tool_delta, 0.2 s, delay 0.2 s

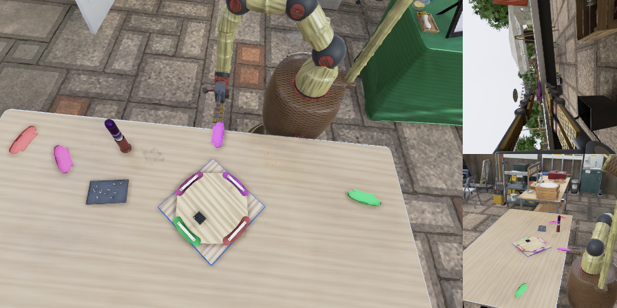R 7 957 674, -7 0 -100, 8 100 -1, 24. Base. Camera 959, 7 89 45, 100 -8 0

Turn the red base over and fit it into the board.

R499500528
